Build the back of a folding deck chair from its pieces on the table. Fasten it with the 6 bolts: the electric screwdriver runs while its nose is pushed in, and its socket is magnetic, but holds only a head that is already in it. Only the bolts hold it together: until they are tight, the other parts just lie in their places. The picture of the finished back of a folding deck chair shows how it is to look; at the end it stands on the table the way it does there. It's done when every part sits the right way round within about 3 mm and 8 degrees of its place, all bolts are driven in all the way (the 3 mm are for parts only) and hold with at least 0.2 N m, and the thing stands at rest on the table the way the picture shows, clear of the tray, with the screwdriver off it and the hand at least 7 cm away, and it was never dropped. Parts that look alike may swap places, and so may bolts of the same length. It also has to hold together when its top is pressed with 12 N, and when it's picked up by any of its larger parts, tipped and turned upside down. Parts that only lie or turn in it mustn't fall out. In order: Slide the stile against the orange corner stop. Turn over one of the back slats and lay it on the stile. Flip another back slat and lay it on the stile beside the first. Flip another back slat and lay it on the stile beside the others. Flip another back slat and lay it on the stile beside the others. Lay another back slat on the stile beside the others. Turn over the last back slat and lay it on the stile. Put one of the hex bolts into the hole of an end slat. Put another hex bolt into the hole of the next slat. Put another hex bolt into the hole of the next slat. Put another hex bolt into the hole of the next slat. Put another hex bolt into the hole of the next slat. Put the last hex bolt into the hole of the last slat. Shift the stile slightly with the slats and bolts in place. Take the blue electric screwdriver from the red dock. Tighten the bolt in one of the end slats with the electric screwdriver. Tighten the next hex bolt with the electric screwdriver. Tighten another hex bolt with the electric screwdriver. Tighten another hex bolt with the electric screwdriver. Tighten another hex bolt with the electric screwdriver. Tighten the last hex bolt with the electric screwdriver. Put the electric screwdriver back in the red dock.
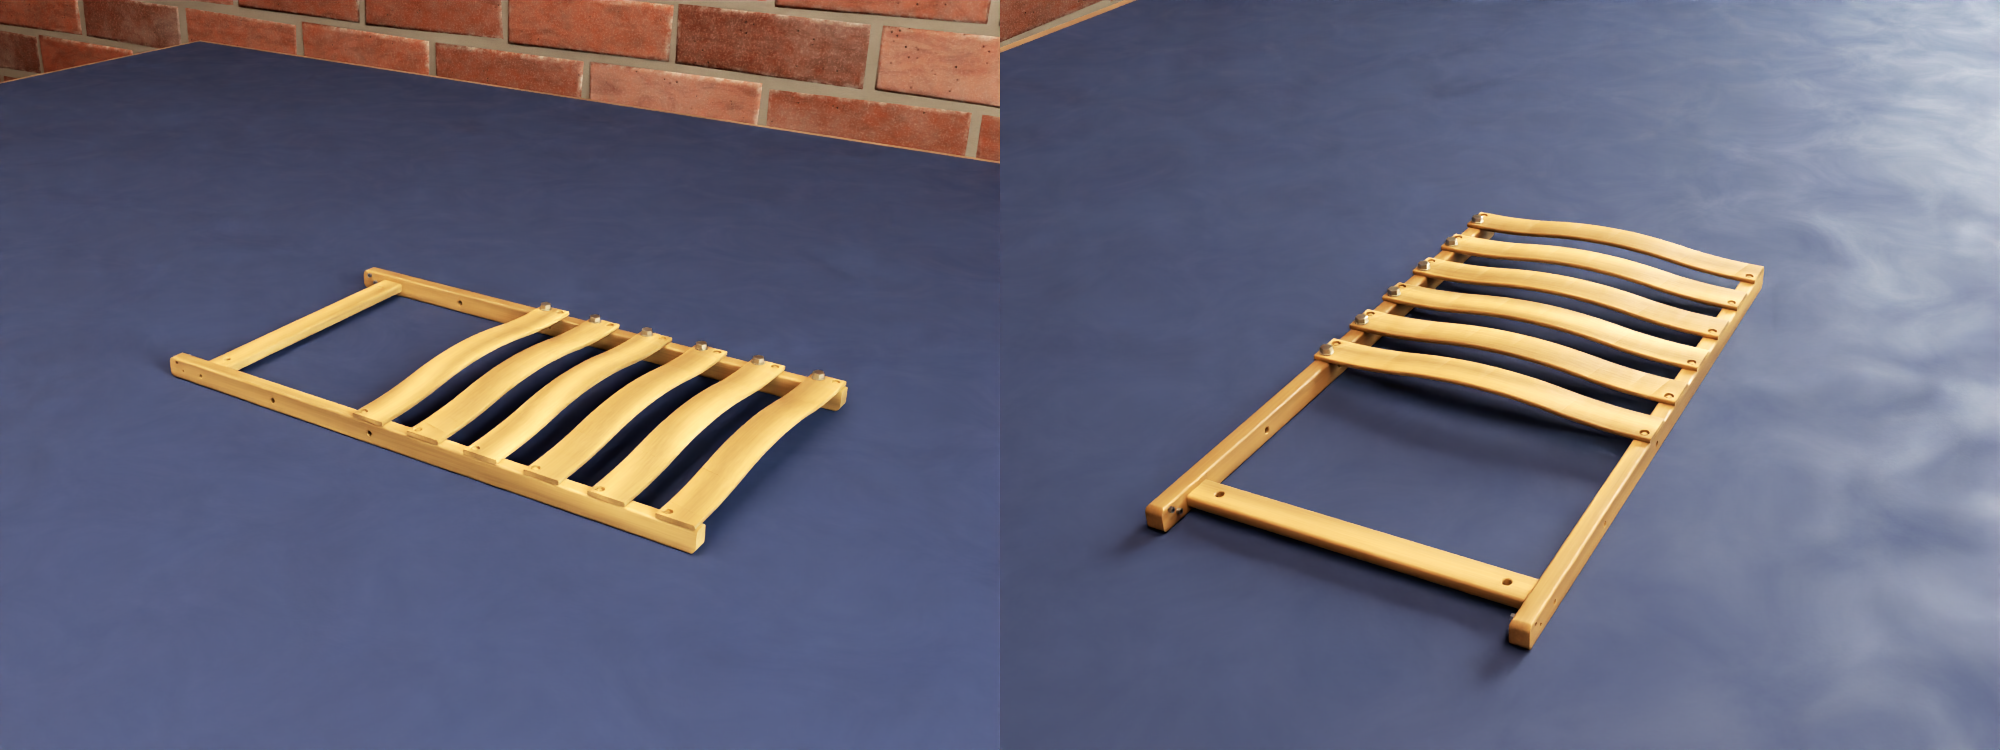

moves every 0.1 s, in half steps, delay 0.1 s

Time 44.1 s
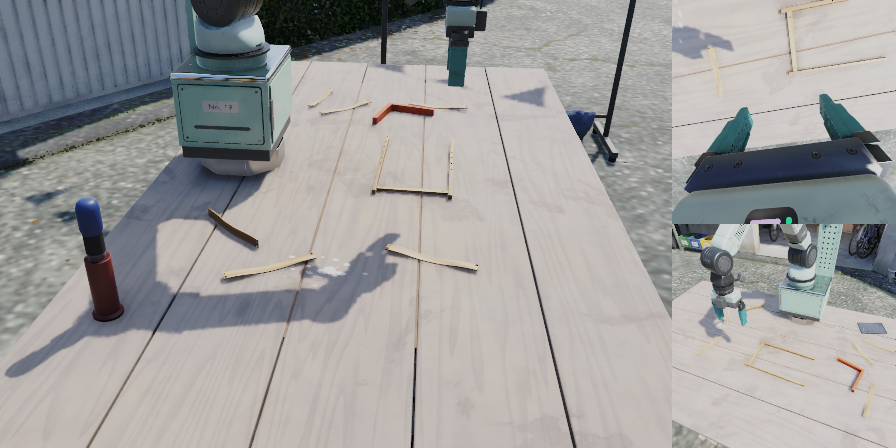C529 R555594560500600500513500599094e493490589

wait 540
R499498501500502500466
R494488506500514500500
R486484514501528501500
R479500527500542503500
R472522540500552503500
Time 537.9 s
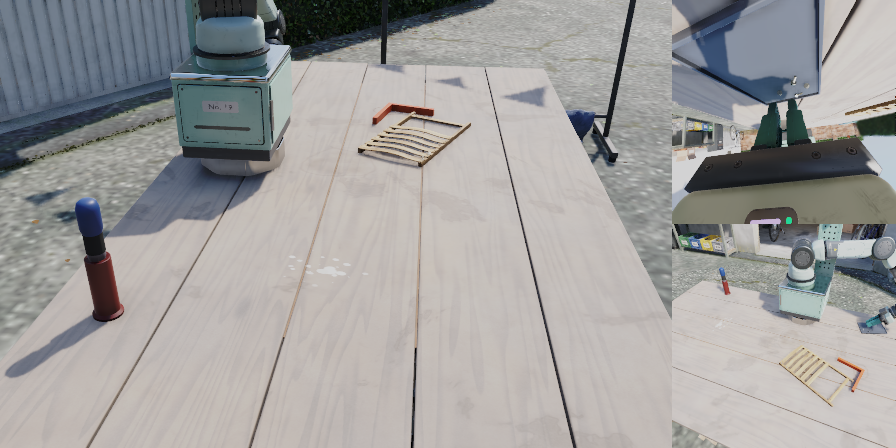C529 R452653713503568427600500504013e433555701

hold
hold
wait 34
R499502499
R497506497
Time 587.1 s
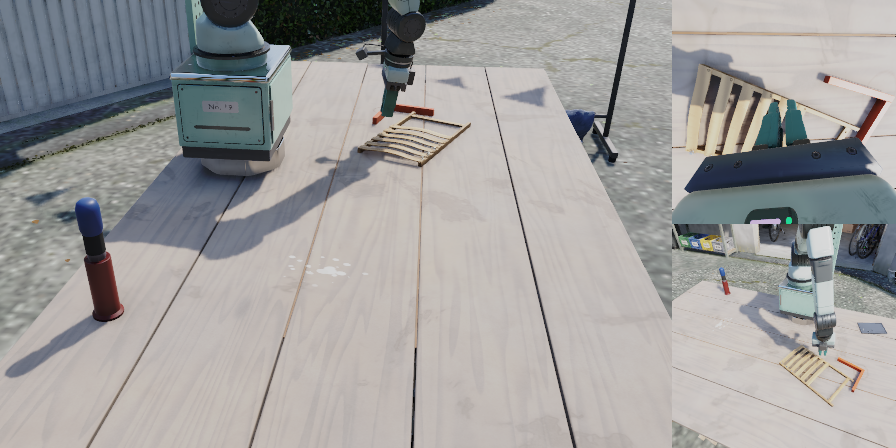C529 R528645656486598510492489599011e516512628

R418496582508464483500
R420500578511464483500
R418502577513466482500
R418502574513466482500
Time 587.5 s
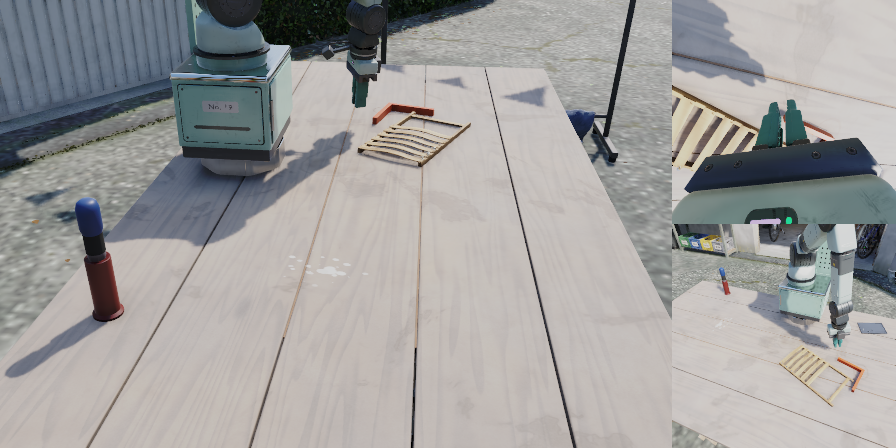C529 R511645672496599515465485592011e508508643

R423500572514464480500
R423498575517464480500
R424500574518464479500
R418504574518464479500
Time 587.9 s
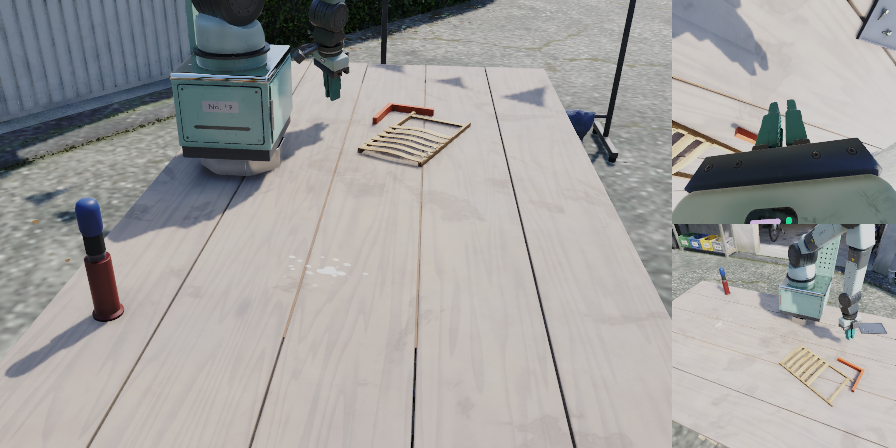C529 R495645688505597525441483579011e496507659

R414506575523464477500
R415504577524466476500
R415504580525466474500
R413506582527464473500
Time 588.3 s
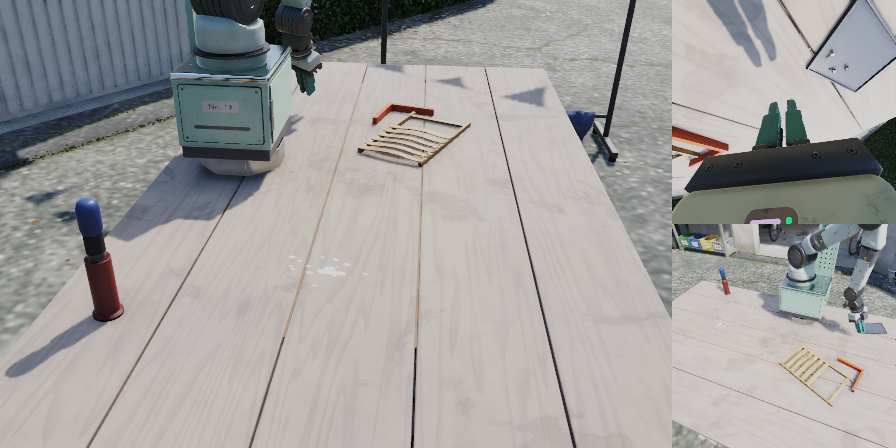C529 R477646704512590542420484557011e480511675

R415510577530464470500
R424516568528468469500
R439524555527472470500
R461528537523478477500
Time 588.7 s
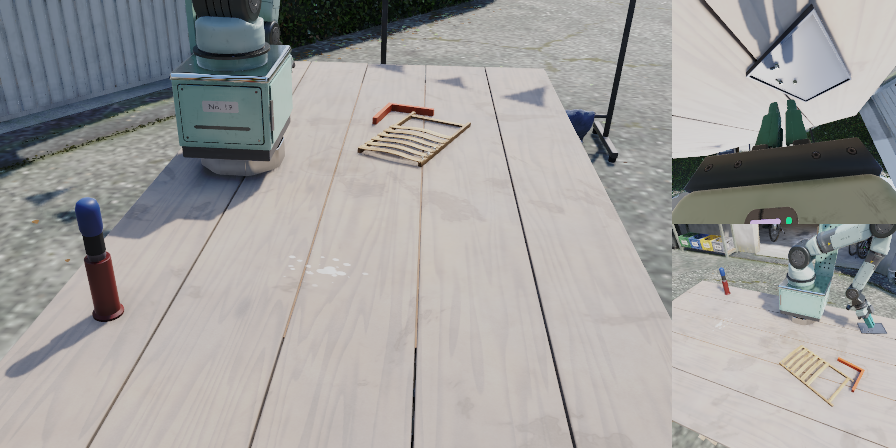C529 R460648719517576562406494534011e461521689

R479532518514486486500
R492524506507494493500
R497512500
hold
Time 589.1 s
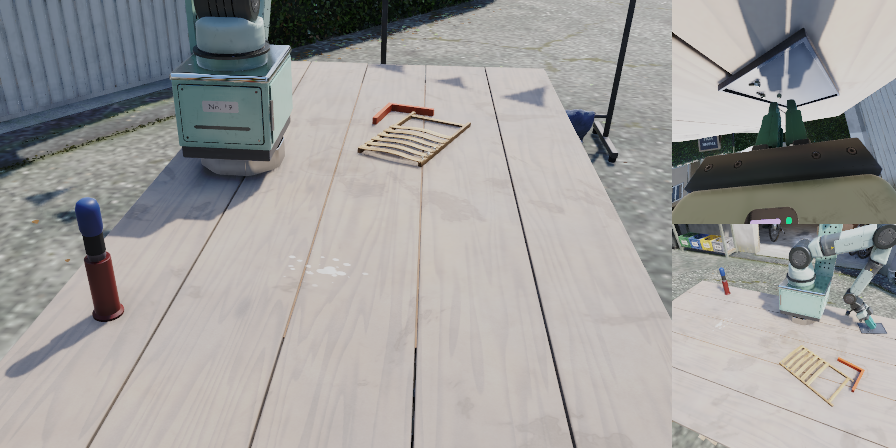C529 R456654723518568571403500525011e453533696

hold
hold
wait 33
R503504500
R503506500
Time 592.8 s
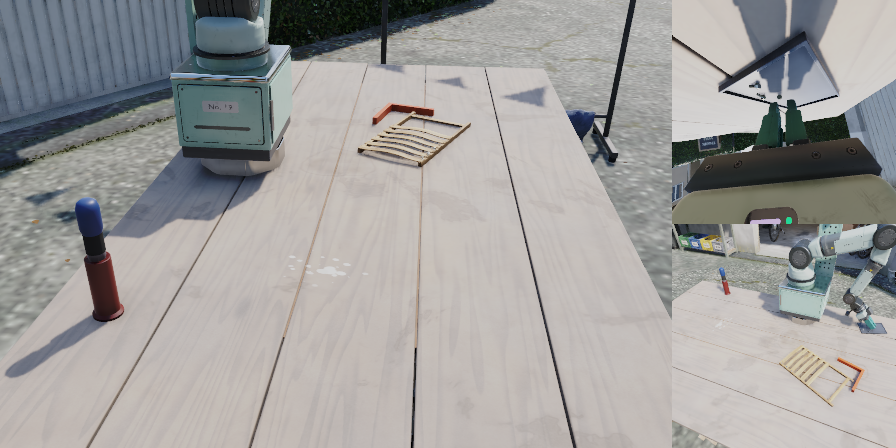C529 R456654723518568571403500525011e453534696

R503508500
R501508501
R501506501
R501504501
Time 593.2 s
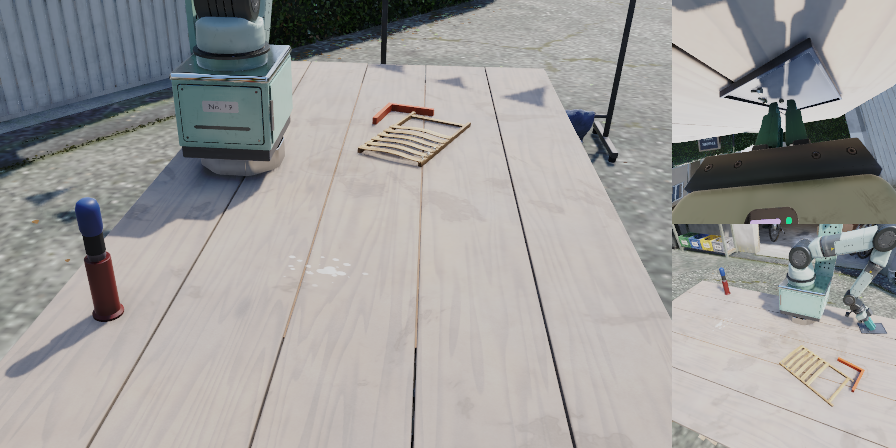C529 R457656723518568571403500525011e454536696

R503504500
R503504500
R500504500
R500506500
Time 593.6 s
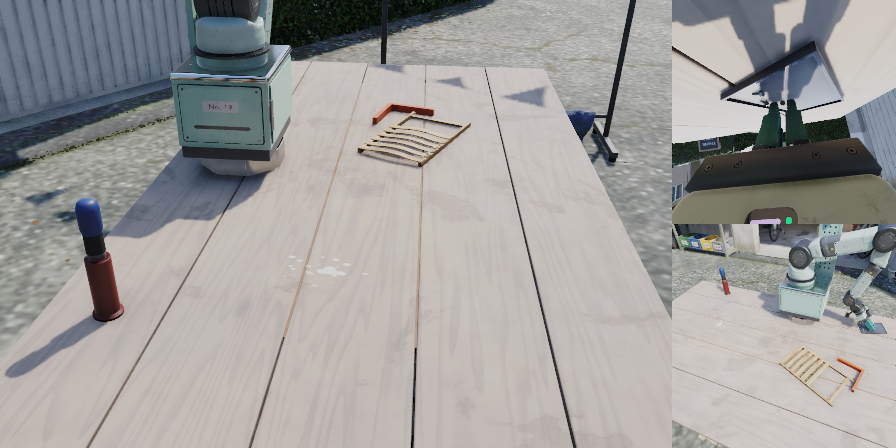C529 R457656723518568571403500525011e454536697

R500500500
hold
hold
hold
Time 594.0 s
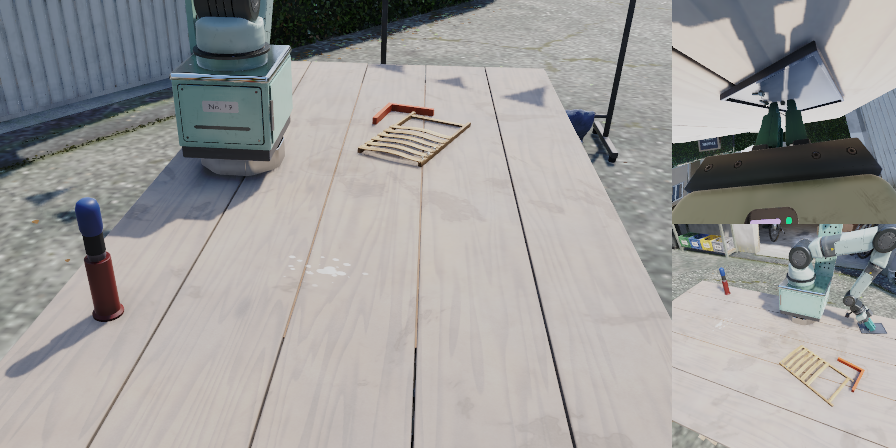C529 R457656723518568571403500525011e454537697

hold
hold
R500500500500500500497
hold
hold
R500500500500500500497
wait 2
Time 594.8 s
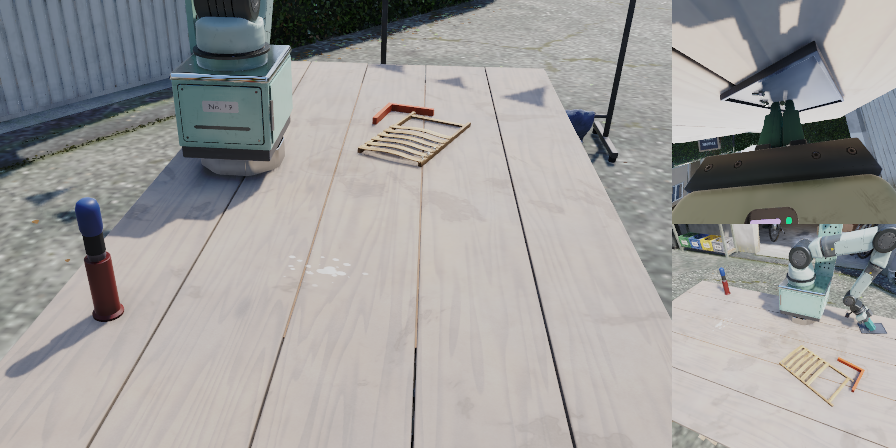C529 R457656723518568571403500525006e454537697

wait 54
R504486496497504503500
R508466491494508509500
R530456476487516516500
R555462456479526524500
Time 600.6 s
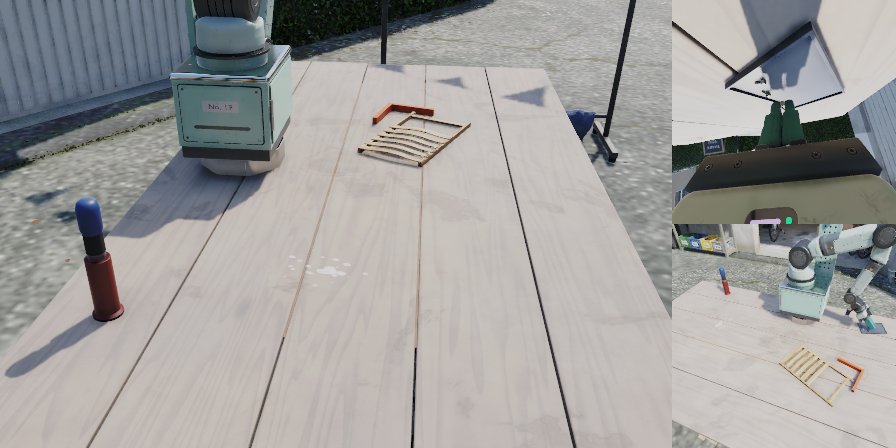C529 R459652722518571568404497529006e456532695

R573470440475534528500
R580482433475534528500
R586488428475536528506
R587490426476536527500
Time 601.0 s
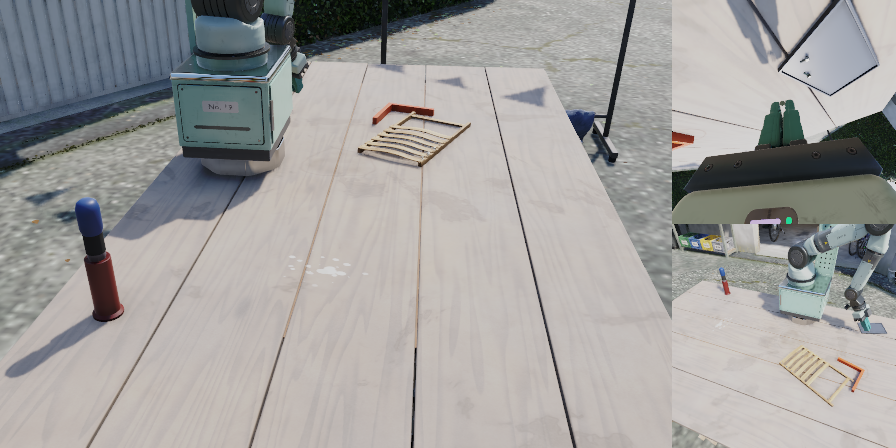C529 R474647709517585550415486552007e471517683

R585494426479534524500
R586498428480534523500
R590498429482534521500
R590496432482534521500
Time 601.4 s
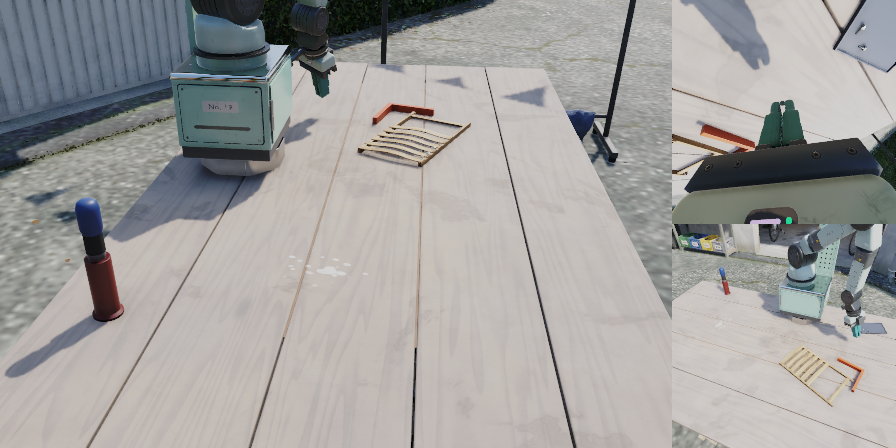C529 R492645694511594533435482573007e488510668

R589496430485536521500
R580498433487534521500
R577500430489534520500
R580500422489534520500
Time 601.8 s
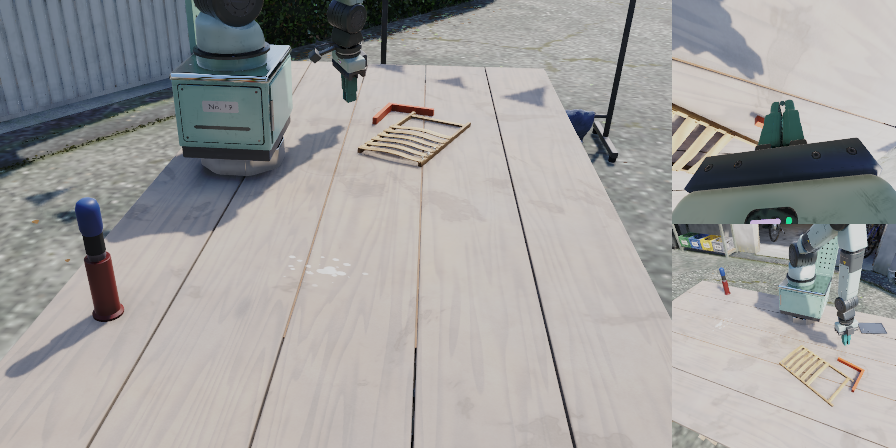C529 R510645679503598521458482589007e502508651

R580498425490534521500
R585496426492534523500
R583498430493534521500
R580502430496534521500
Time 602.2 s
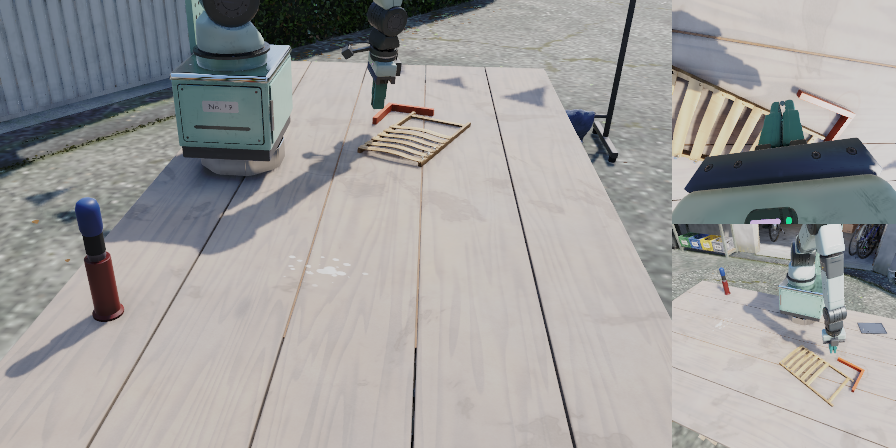C529 R527644664492599515484484597007e513510634

R579506426494534523500
R579506423496534524500
R577506422496534524500
R573508426499534524500
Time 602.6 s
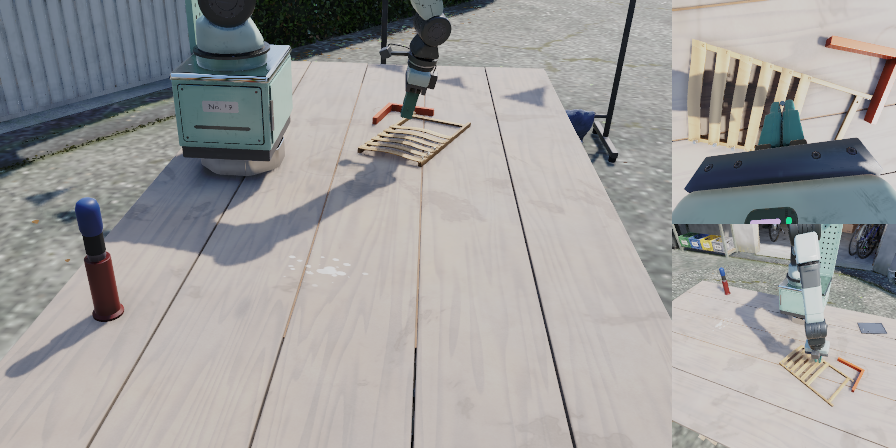C529 R544645648479597515511487599007e521516620

R572512428499536527500
R568514432499536527500
R561516436497534525500
R551518443497530525500
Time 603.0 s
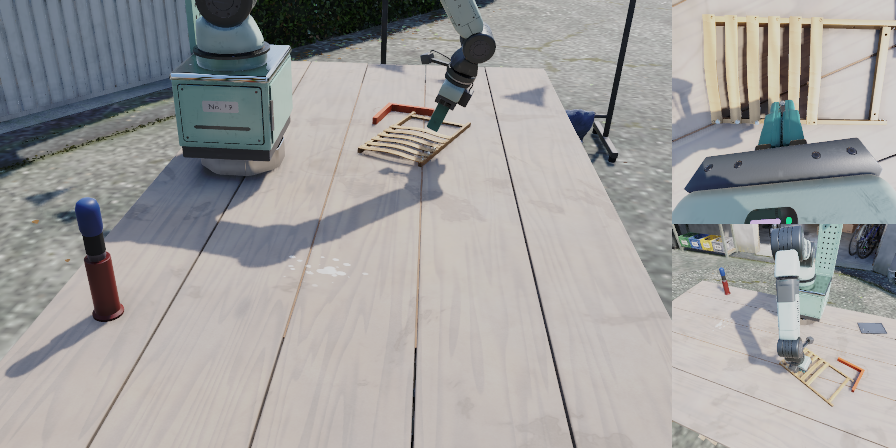C529 R559647633465591521538493592007e528529610

R532524465499522518500
R517530480497514511500
R506524494499508504500
hold
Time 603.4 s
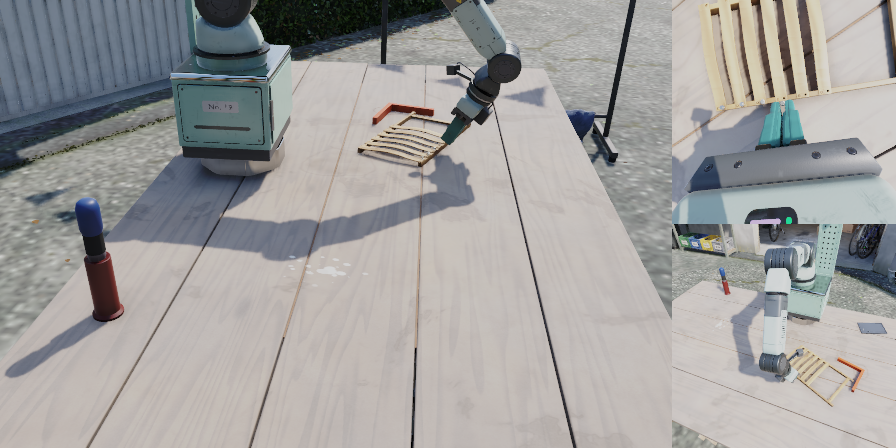C529 R565653626458587525551500586007e532542606

hold
hold
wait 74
R497500503
R493502504
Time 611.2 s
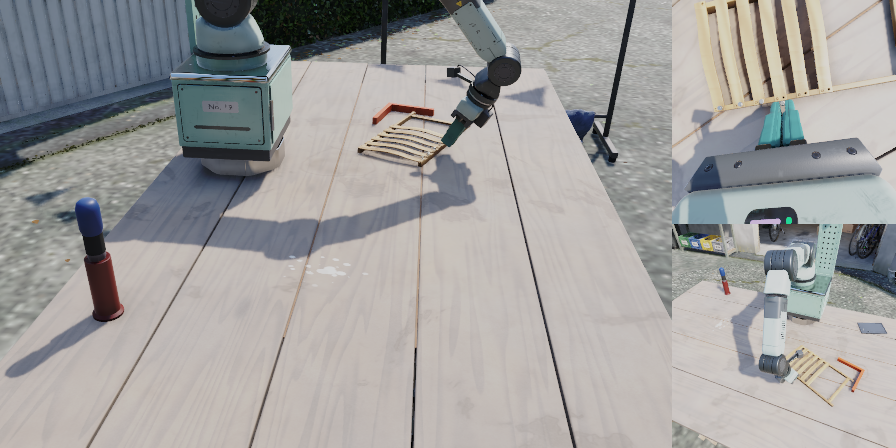C529 R565653626458587525552500585007e533544606

R490502507
R493504507
R497504506
R500506503
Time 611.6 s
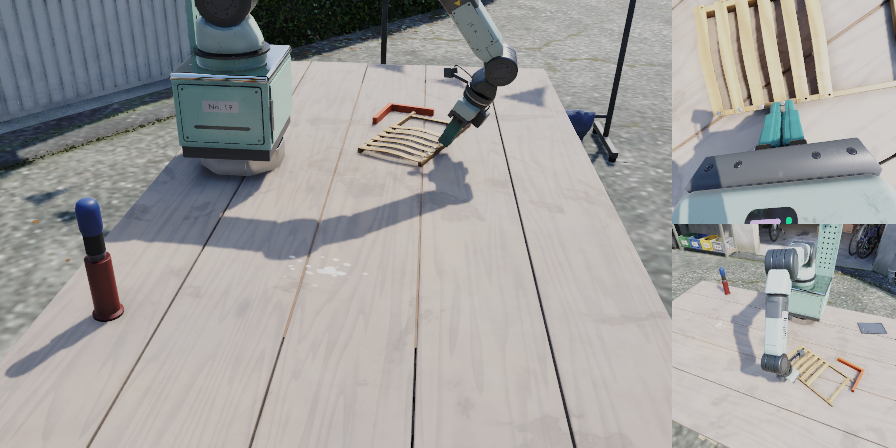C529 R563654628458587525552500585007e533543606

R500506500
hold
R501504499
hold
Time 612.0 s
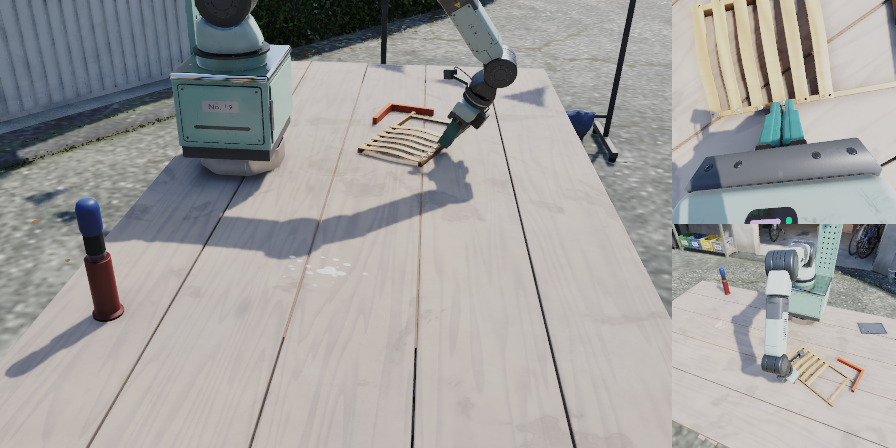C529 R563655628458587525552500585007e533544606

R500504500
hold
R499504499
hold
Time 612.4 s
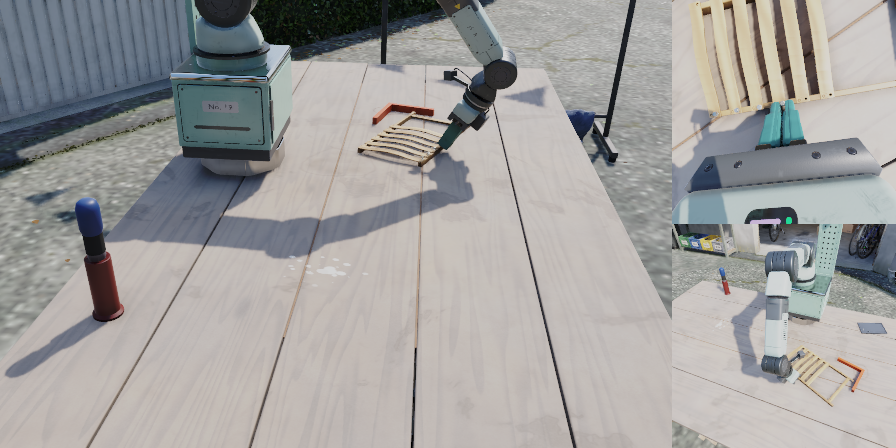C529 R563655628458587525552500585007e533544606

R500504500
R500500500
hold
hold
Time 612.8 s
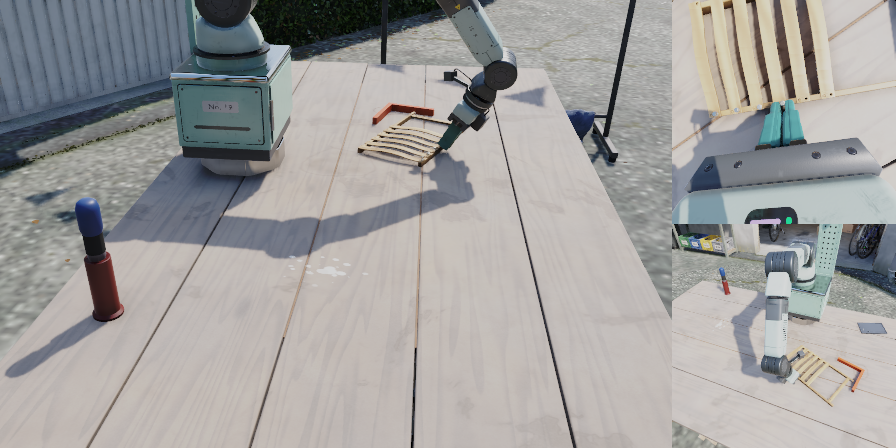C529 R563656628458587526552500585007e533545606

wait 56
R500502500
R501502499
hold
R501502501
hold
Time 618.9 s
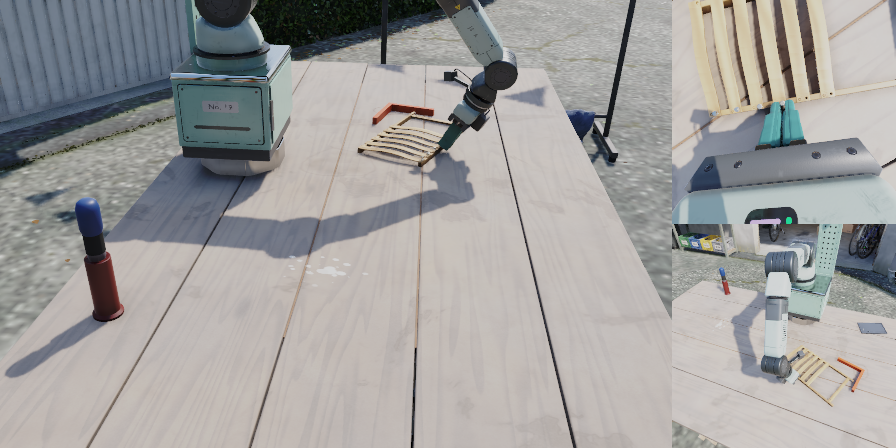C529 R564656628458587526552500585007e533545606

R499502501
R499502499
R497500497
hold
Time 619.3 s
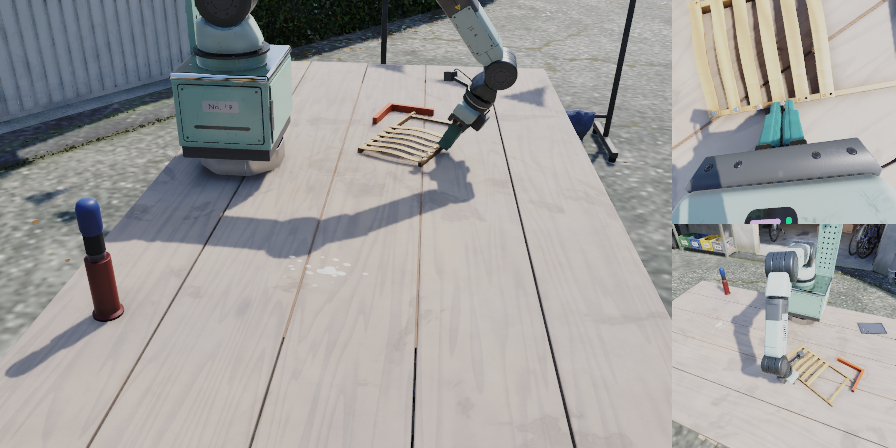C529 R563656628458587526552500585007e533545606

R499502501
hold
R501502504
hold
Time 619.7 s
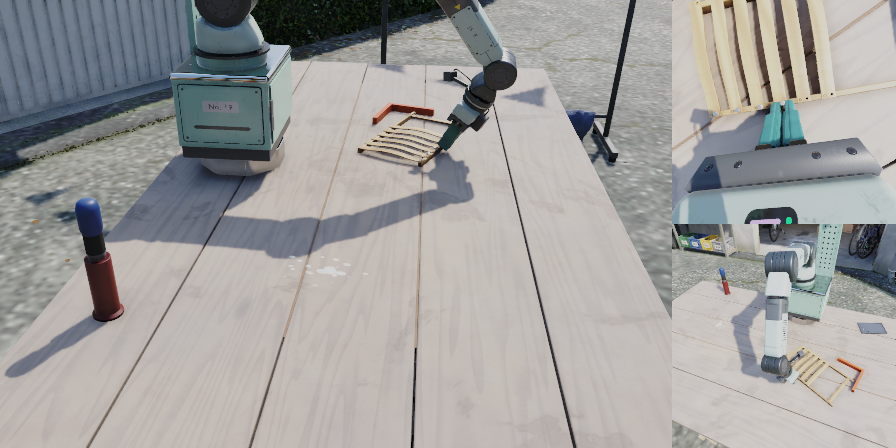C529 R563656628458587525552500585007e533545606

R499502501
hold
R497500497
R499500499
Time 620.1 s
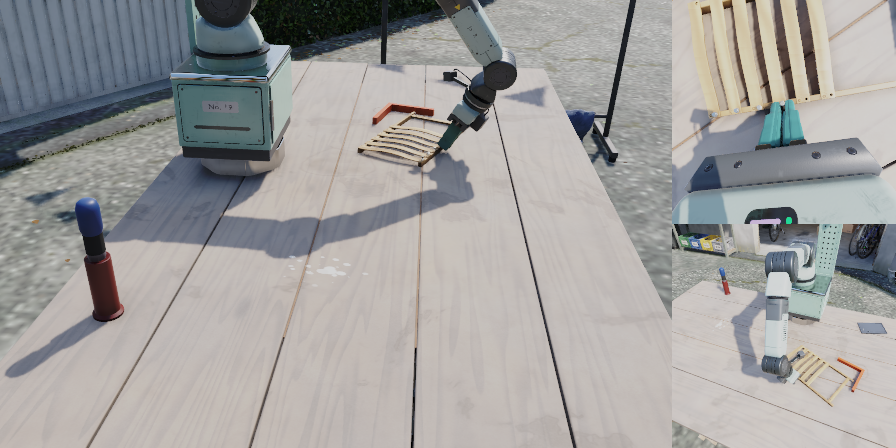C529 R563656628458587525552500585007e533545606

hold
hold
hold
hold
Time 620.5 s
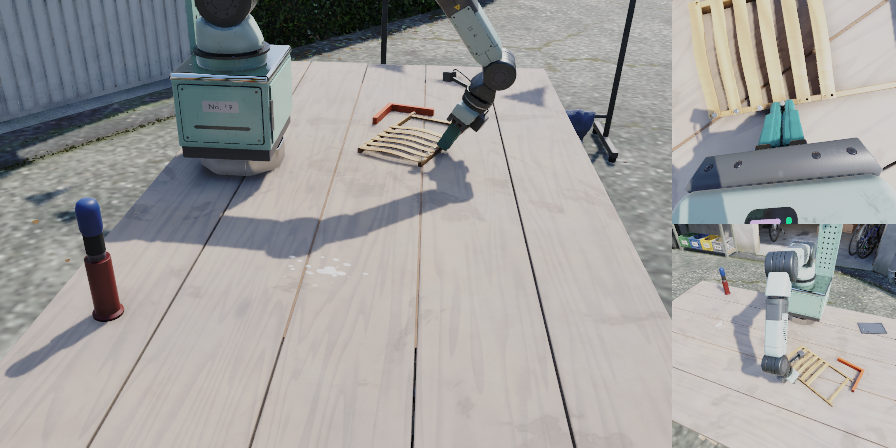C529 R563656628458587526552500585007e533545606

hold
R501500501
hold
hold
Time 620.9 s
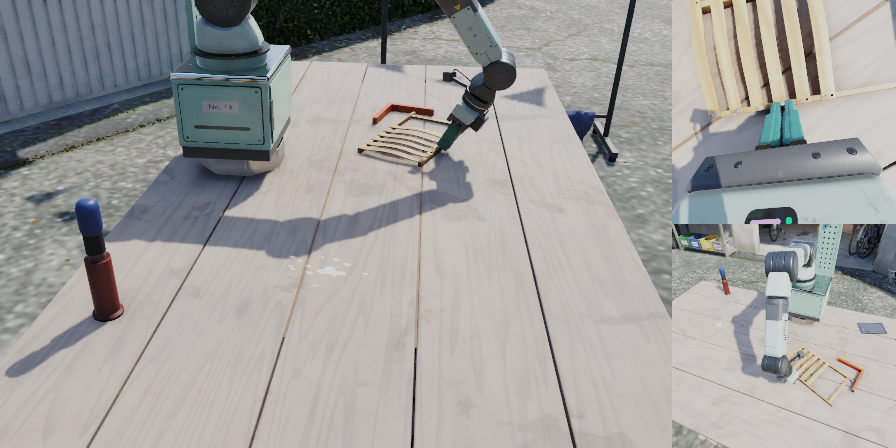C529 R563656628458587525552500585007e533545606

hold
hold
hold
hold
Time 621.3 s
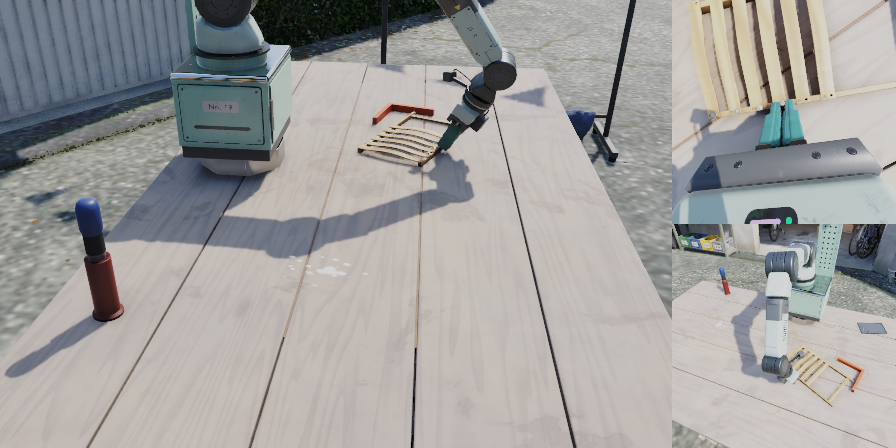C529 R563656628458587525552500585007e533545606

hold
hold
hold
hold
